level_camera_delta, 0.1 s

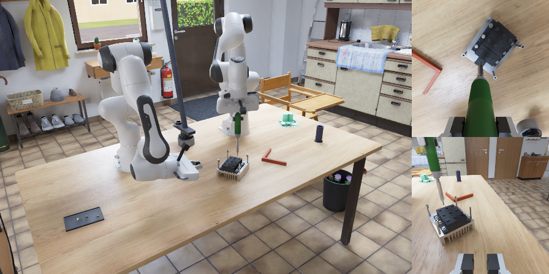R -55 687 1226, 91 14 40, 40 0 -92, 13. L 136 569 1466, 1 100 -4, -99 0 -16, 30. Camera 845, -1 41 91, 100 3 0

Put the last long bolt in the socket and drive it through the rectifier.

R500500500500500500500 L500502500500500500470
